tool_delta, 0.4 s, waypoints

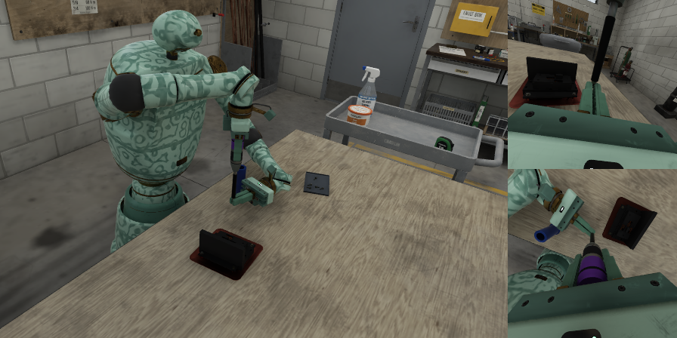R -5 527 987, -1 100 0, 10 0 -99, 35. L 0 700 993, -74 -2 -67, -67 0 74, 3. Base. Camera 784, 4 50 86, 100 -9 0

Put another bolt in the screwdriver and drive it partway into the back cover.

R501500500500500500490 L504500497500475500497 B500500500
